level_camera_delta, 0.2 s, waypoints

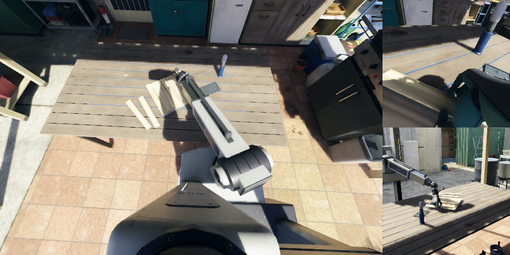R -36 859 732, -32 91 26, 84 15 52, 13, tips 17 25 104, 17 72 105, 7 33 70, -8 29 64, -17 31 57. Base. Camera 884, 0 93 36, 100 0 0

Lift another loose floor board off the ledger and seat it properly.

R500500501500500500488t500508497i501491497m500500500r500500499l501500501 B500500500
